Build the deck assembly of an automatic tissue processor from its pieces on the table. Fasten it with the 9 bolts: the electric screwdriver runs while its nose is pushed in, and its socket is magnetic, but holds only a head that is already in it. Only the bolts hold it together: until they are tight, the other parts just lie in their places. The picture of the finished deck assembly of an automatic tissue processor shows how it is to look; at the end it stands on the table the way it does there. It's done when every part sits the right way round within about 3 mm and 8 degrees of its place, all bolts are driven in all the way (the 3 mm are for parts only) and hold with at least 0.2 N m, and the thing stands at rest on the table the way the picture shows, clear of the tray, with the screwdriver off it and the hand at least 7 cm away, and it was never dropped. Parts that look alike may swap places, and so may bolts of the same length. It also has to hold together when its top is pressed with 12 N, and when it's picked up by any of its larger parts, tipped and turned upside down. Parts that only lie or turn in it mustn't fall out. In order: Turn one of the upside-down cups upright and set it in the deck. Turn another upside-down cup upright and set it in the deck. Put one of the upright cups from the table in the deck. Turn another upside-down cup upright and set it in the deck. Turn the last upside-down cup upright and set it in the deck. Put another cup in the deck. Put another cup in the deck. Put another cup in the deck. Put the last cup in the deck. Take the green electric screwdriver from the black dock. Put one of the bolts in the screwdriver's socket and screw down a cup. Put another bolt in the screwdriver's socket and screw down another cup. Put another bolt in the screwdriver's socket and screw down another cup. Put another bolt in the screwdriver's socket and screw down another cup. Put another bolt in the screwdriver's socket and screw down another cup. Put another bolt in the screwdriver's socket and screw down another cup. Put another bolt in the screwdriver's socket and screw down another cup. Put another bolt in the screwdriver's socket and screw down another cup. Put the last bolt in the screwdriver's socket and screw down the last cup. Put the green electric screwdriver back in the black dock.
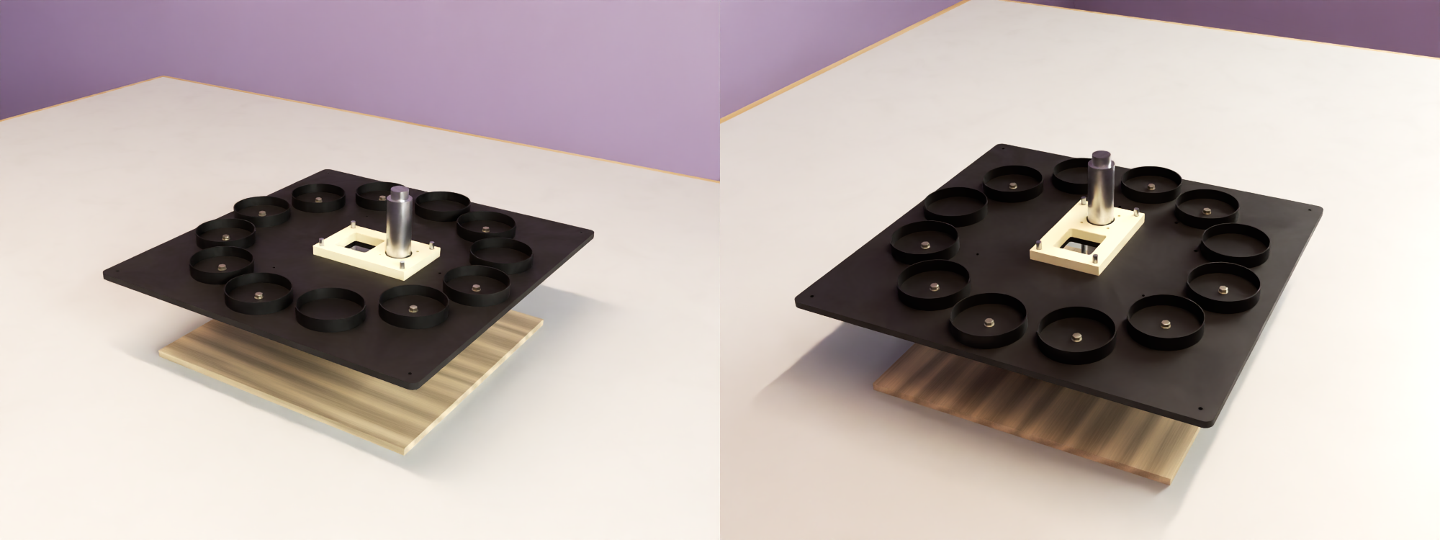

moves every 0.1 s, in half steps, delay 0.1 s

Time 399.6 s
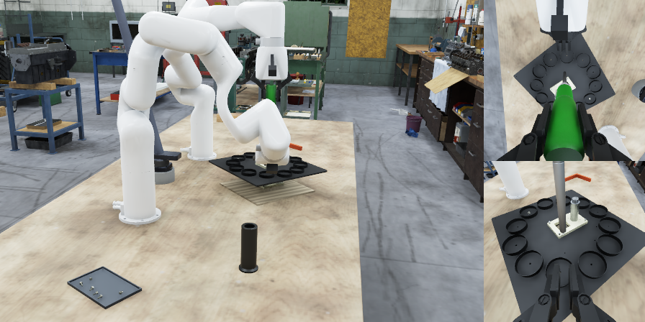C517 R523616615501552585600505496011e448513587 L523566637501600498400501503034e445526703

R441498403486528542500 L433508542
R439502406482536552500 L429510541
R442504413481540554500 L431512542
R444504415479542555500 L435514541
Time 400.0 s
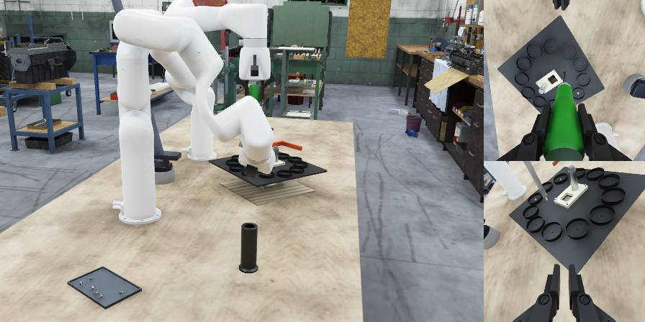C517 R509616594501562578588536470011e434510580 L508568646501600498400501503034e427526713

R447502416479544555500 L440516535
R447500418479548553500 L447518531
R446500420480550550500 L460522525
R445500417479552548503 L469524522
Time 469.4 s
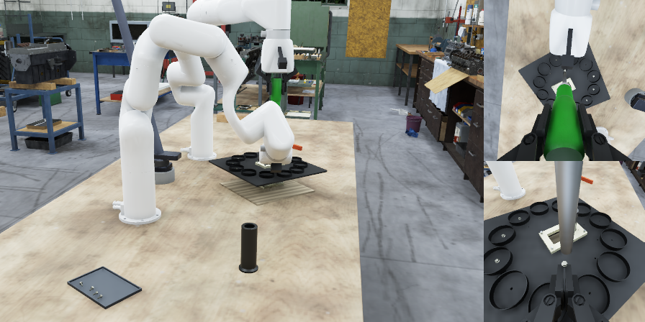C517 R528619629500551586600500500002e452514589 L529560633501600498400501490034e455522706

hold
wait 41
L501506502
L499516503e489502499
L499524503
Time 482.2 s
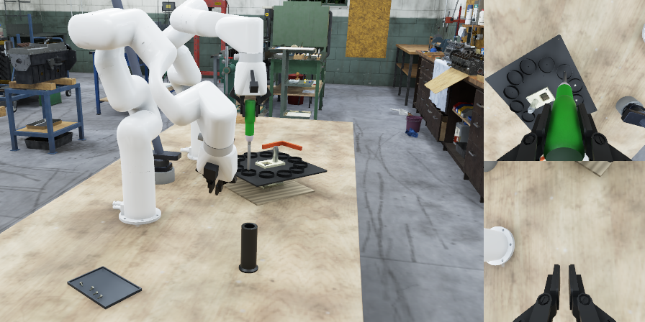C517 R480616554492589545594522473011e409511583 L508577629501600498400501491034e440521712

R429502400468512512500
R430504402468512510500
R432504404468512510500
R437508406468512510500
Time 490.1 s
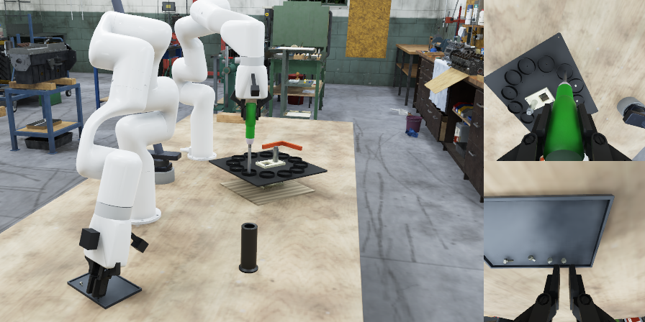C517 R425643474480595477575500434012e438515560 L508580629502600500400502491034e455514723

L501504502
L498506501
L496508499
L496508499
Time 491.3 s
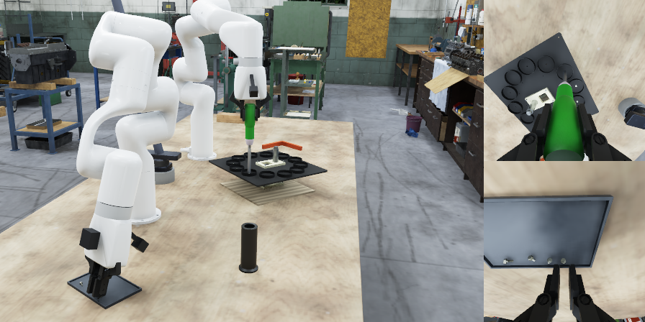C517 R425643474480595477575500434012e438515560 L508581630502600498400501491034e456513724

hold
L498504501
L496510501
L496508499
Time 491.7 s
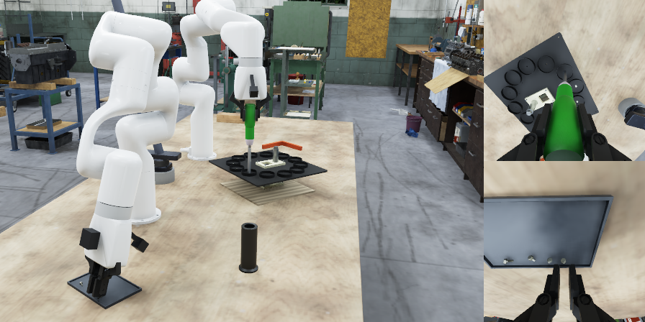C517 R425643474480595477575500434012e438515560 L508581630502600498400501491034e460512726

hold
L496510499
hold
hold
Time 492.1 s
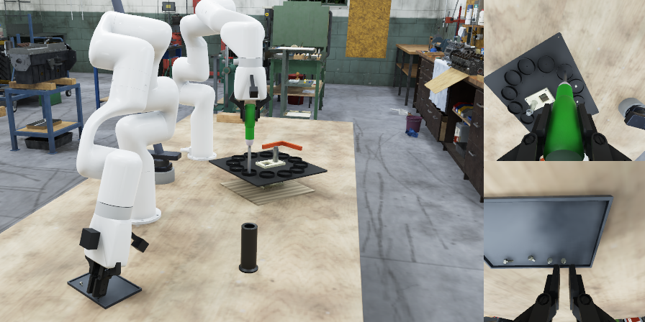C517 R425643474480595477575500434012e438515560 L508581630502600498400501490034e460512726

hold
hold
L496510499
hold
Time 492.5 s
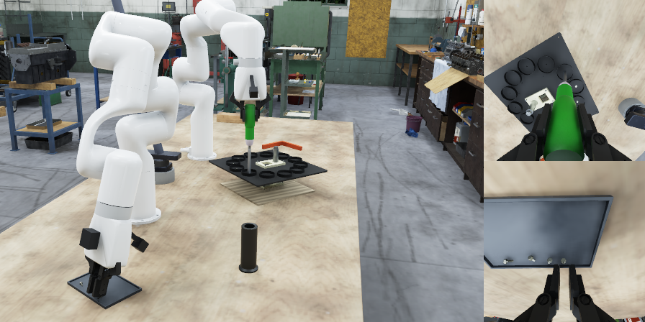C517 R425643474480595477575500434012e438515560 L508581630502600498400502491034e460512726

hold
hold
hold
L496510499
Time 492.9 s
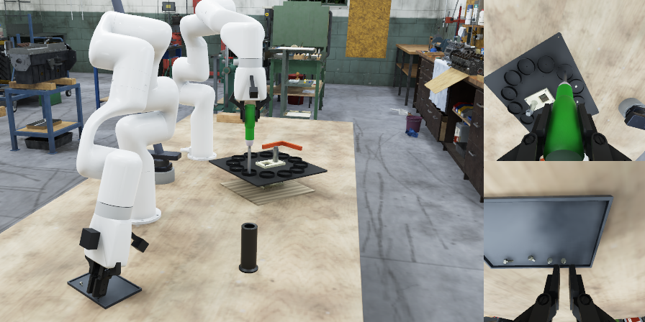C517 R425643474480595477575500434012e438515560 L508581630502600499400502491034e460512726

R498502501
R498504501
R500508500
R503508497 L496510501
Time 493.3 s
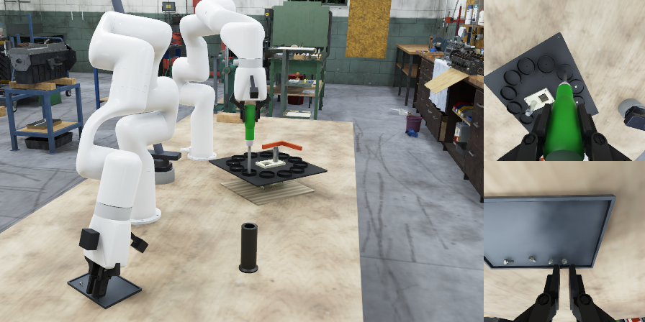C517 R425644475480595477575500434012e438515560 L508582630502600499401501490034e460512726

R505506494
R506504492
R506504494
R505504496
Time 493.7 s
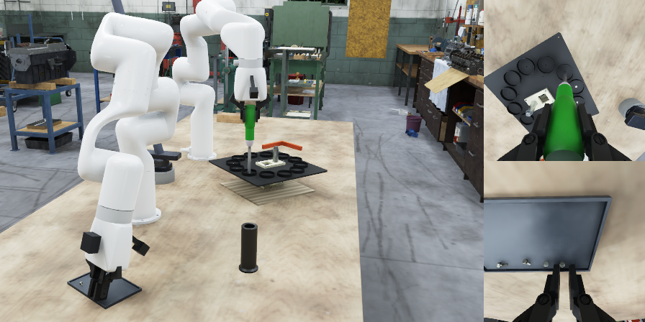C517 R426645473480595477575500434012e440516558 L508582630501600498400501491034e460512726

R501506497
R500508500
R498506501
R500500500
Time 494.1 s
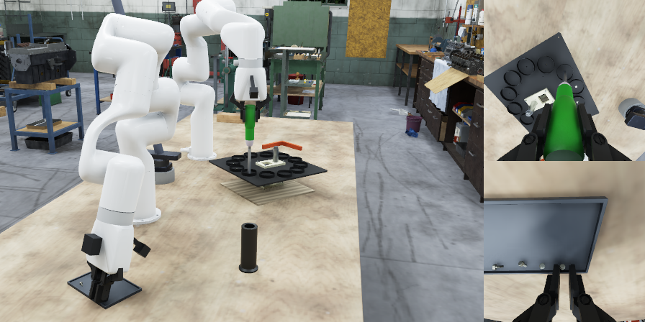C517 R426645473480595477575500434012e440517557 L508582630501600498400501491034e460512726

hold
hold
R498500501
hold
hold
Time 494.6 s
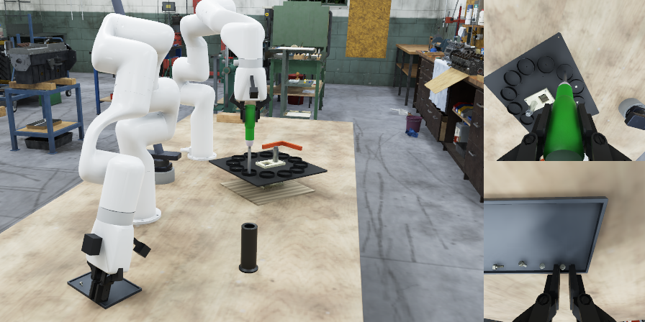C517 R426645473480595477575500434012e440516558 L508582630501600498400501491034e460512726

hold
R500500500500500500488 L496508499
R500502500 L495502497
L496494495
L496482495
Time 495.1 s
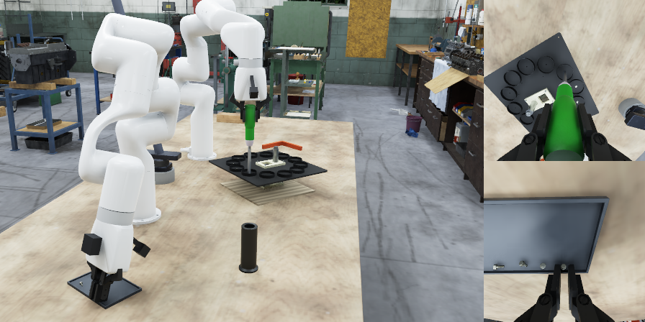C517 R426646473480595477575500434007e440516557 L508581630501600499400501491034e460512726

R500502500 L497468497
L497454497
L502454499
L501472502
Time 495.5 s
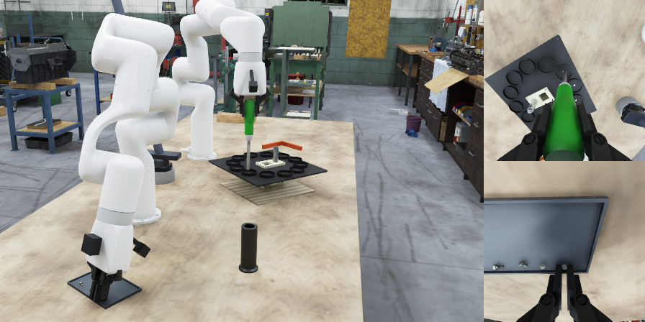C517 R426646473480595477575500434006e440517557 L507576629501600498400501491034e460512726

L502480499
L503492501
hold
hold
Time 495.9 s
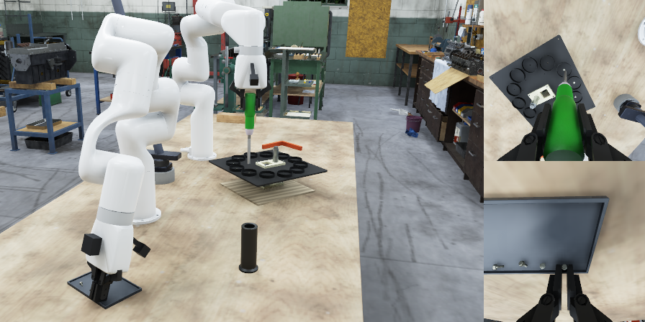C517 R426646473480595477575500434006e440517557 L508572629501600498400500491034e460512726

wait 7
R501502502
R508498506
R514496510
R516498510
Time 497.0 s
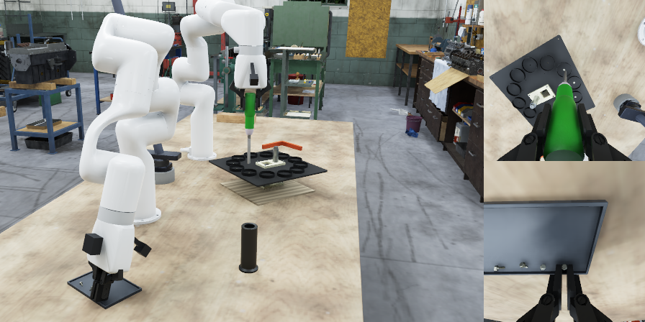C517 R427645474480595477575500434006e440516558 L508572629501600498400500491034e460512726

R511502507
R508504504
hold
hold
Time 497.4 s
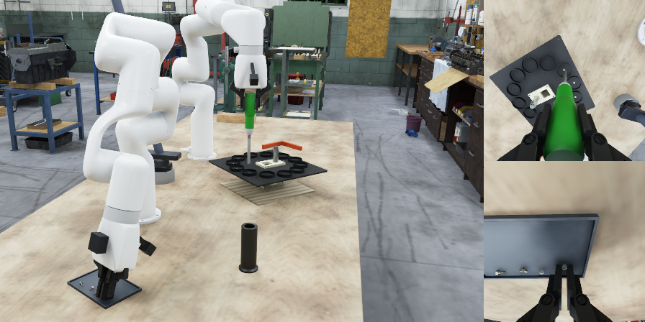C517 R429646475480595477575500434006e441516559 L508572629501600498400500491034e460512726

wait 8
R500500500500500500515
R500500500500500500506
hold
hold
R498496501502500499497
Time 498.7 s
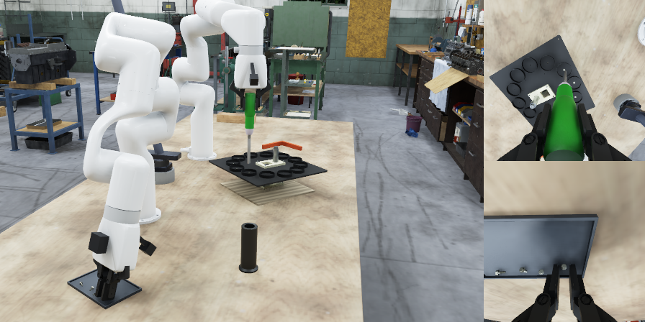C517 R429645475480595477575500434012e441516559 L508572629501600498400500491034e460512726

R497486499503500497500
R496478495506498494500
R491480492512498490500
R489490493512498490500
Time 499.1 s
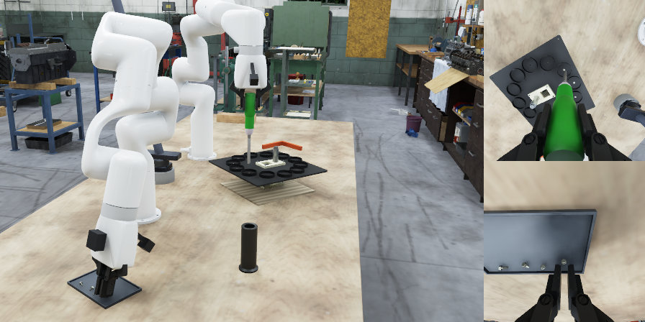C517 R428643475482596479576500435008e438515560 L508572629501600498400500491034e460512726

R494502495506498494500
R500510500
hold
R497502499
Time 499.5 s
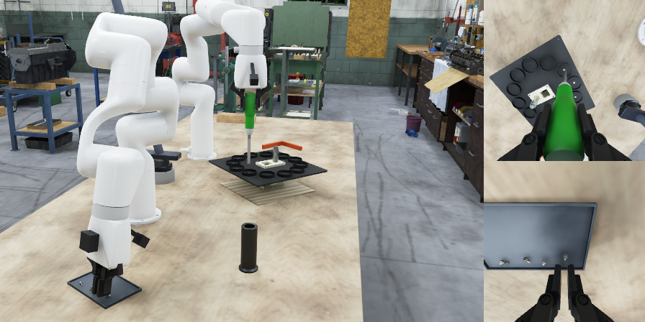C517 R427643474486598484577500436008e436515559 L508572629501600498400500491034e460512726

hold
hold
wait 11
R500502500500502500500
R500506500500506500500
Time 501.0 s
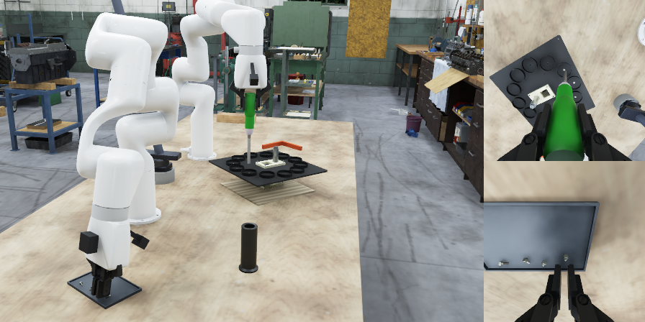C517 R427643474486598484576500435008e436515559 L508572629501600498400500491034e460512726

R502508499500506500500
R502508499500504500500
R500508500
R501510502
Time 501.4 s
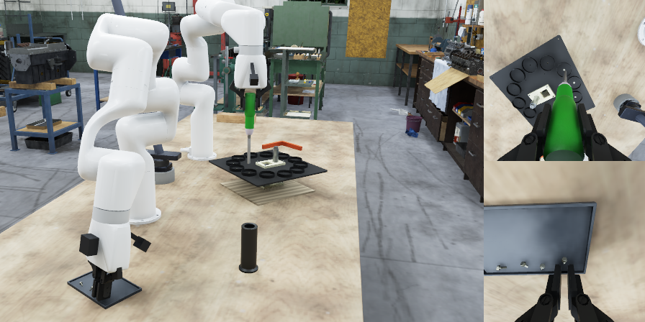C517 R427645474486598484574500433008e437516557 L508572629501600498400500491034e460512726

R501508502
R503508501
hold
R500500500
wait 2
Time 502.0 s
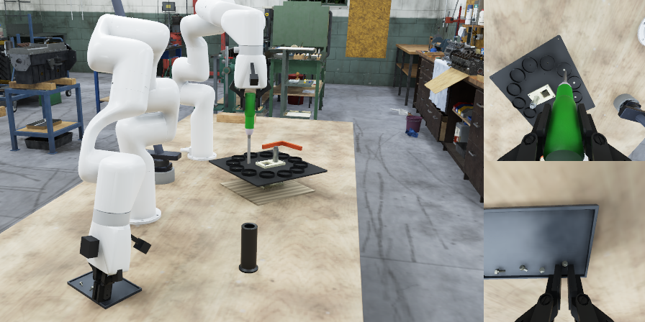C517 R427646474486598484574500433008e437516557 L508572629501600498400500491034e460512726

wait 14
R499498498
hold
R499504498
R500508500
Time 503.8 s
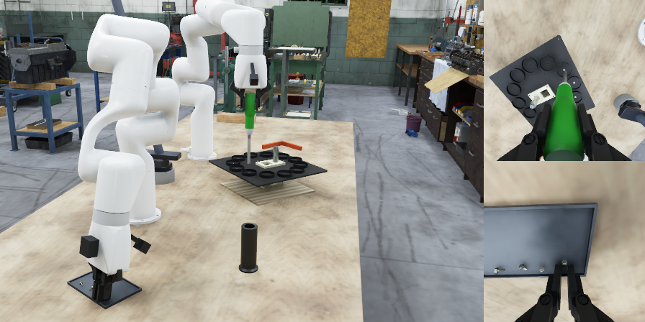C517 R427646473486598484574500433008e437516557 L508572629501600498400500491034e460512726

hold
R500500500
hold
hold
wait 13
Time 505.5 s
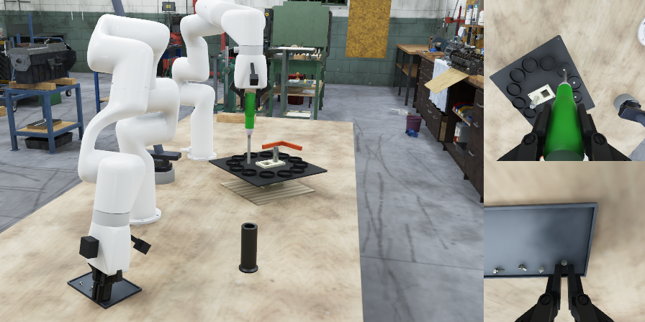C517 R427646473486598484574500433008e437516557 L508572629501600498400500491034e460512726

hold
R501500502
R501498502
R501500502
R500504500
R501506502
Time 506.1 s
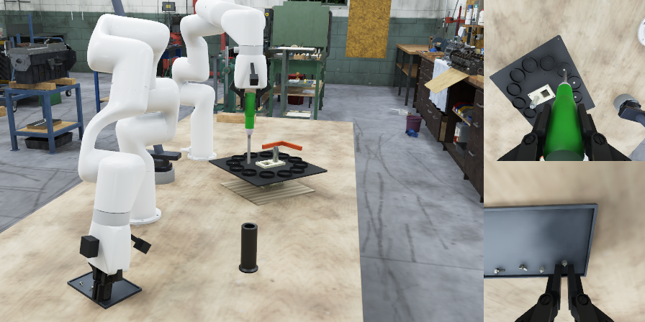C517 R427646474486598484574500433008e437516557 L508572629501600498400500491034e460512726

R500500500
hold
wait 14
R500500500500502500495
R500502500
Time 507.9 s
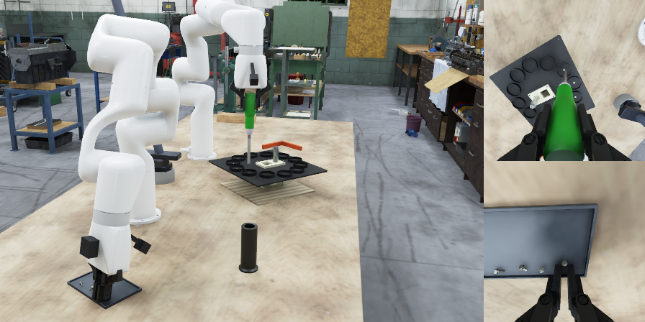C517 R427646474486598484574500433008e437516557 L508572629501600498400500491034e460512726

R500502500500500500492
R501498502
R500502500
hold
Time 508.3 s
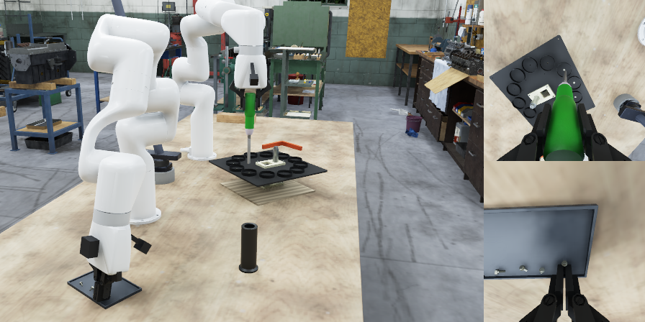C517 R427646474486598484574500433002e437516557 L508572629501600498400500491034e460512726

R500504500
R499502498
hold
R500500500
hold
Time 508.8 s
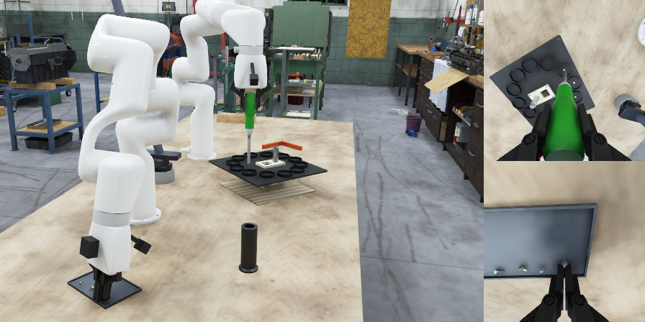C517 R427646474486598484574500433002e437516557 L508572629501600498400500491034e460512726

hold
R500500500
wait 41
R500492500 L504496501
R501478502 L511492501
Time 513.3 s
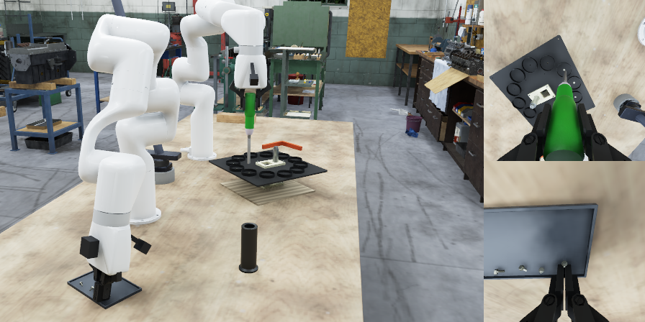C517 R427646474486598484574500433002e437516557 L508572629501600498400500491034e460512726

R511460515 L520486504500502500500
R526450538503500501500 L527480506500506500500
R544446560506498500500 L536474508500508500500
R553446576511496501500 L542472508500510500500
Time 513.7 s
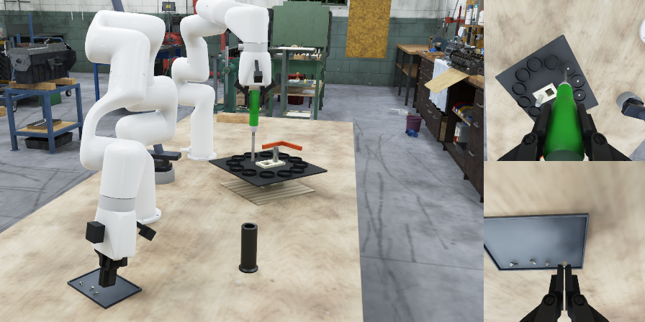C517 R432636480486598485574500433002e431511568 L513568630501600498400500494034e461513724

R555448583516492499500 L543472510500512500500
R560448586520490498500 L545470511500512500500
R558452585525490499500 L540472508500510500500
R561458588529488499500 L537476505500508500500
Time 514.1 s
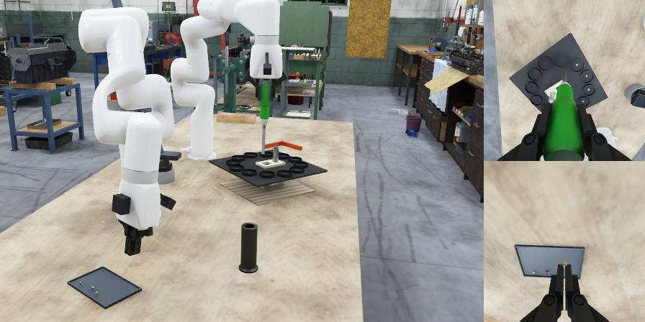C517 R444626497488599496578507438002e418509583 L522563632500600498400500502034e462514720

R561466588530486497500 L530482503499506498500
R564470591532486496500 L526484504499504498500
R566476597532486494500 L520486504
R568480596532486494500 L514490504500502500500
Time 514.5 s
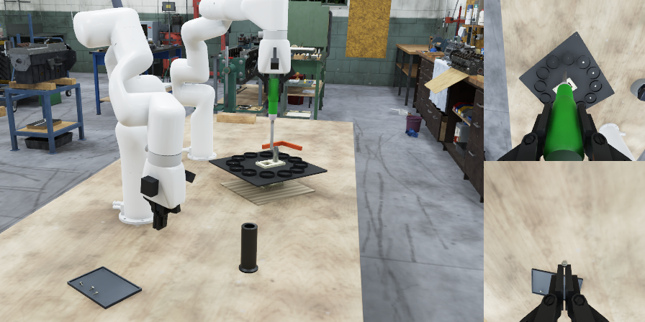C517 R456620515489598515584517448002e413510587 L527560633501600498400501505034e464516717

R571484600533484492500 L507494502
R570490598533486492500 L504496501
R570494598531486492500
R568496596531486491500
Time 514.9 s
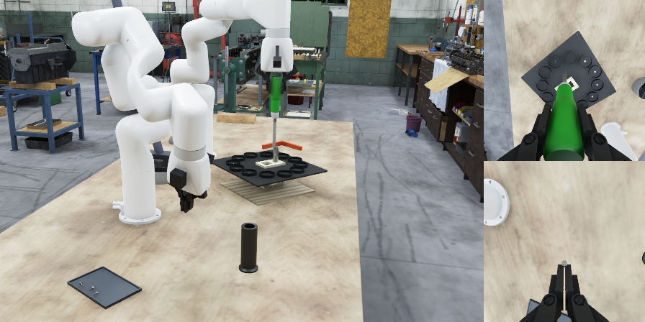C517 R469618533492594532589522460002e413510587 L528559633501600498400501506034e464516717

R570496598532486490500
R567498594532488488500
R570496598532488488500
R567496594529490487500
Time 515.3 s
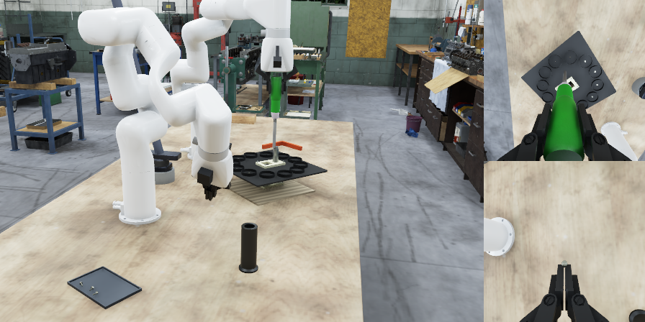C517 R484617555494585552594522475002e419509583 L528559633501600498400501506034e464516717

R569496596529490487500
R568498598529490487500
R569498600529490487500
R566498597529490485500
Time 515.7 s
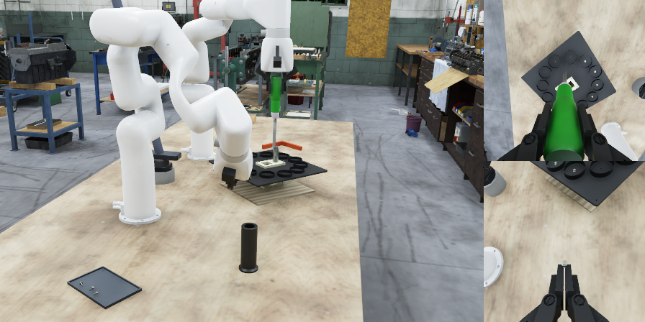C517 R498616574496574567597518486002e427509581 L528559633501600498400501506034e464516717

R568498598531492484500
R568498598530492482500
R568500598528492483500
R568498598526494483500
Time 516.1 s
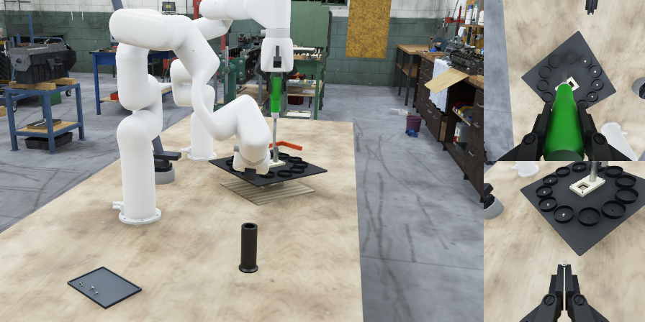C517 R510615592498561579599510495002e436510580 L528559633501600498400501506034e464516717

R564500599523496487500
R562500598518498490500
R556504594514498491500
R551508589510500493500
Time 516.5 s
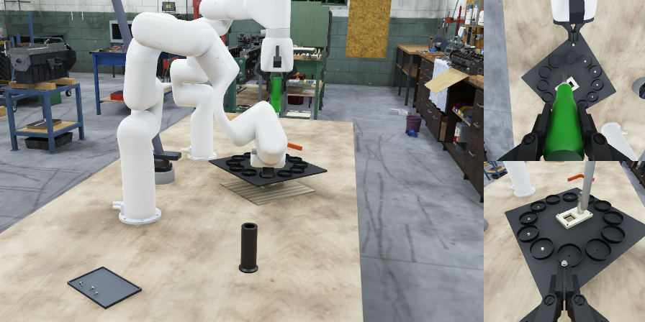C517 R522615611499550587600503499002e447512581 L528559633501600498400501506034e464516717

R536514577
R521516567
R508516548
R503514537
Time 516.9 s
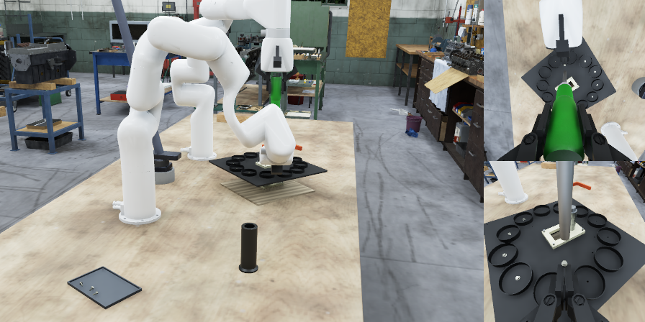C517 R529618626500547588600500500002e453515584 L528559633501600498400501506034e464516717

R500510519
R499504511
hold
hold
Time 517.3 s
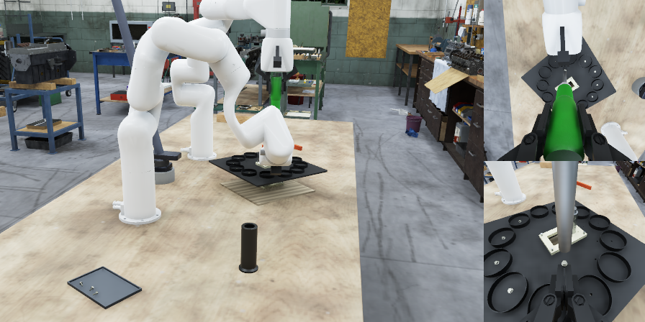C517 R528620630501547588600500499002e454515585 L528559633501600498400501506034e464516717

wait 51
L500502500
L501510502
L501518502
L501524502
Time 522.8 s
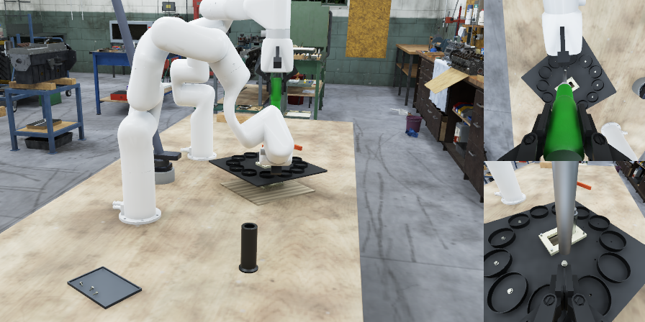C517 R528619630501547588600500499002e454515585 L529561634501600498400501506034e464516717

L500524500
L500518500
L498508501
hold
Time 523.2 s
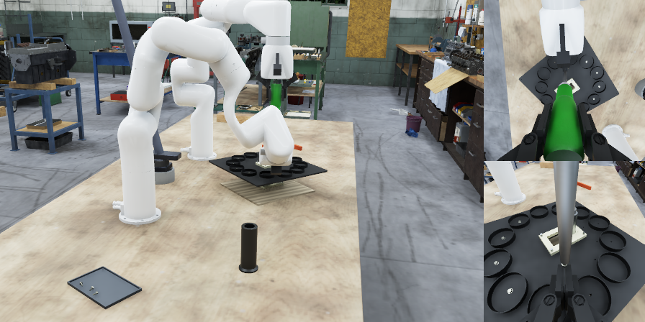C517 R528619630501547588600500499002e454515585 L529565634501600498400501506034e464515718

hold
hold
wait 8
L500500500
L501502502
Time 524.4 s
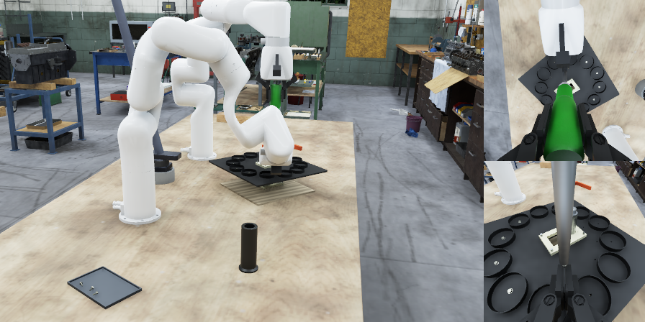C517 R528619630501547588600500499002e454515585 L528565634501600498400501506034e464515719

L501502502
L501502502
hold
hold
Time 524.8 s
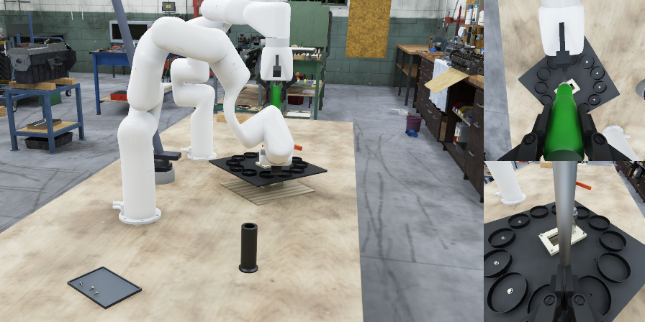C517 R528619630501547588600500499002e454515585 L529566634501600498400501506034e464515719

L500500500
hold
L500502500
hold
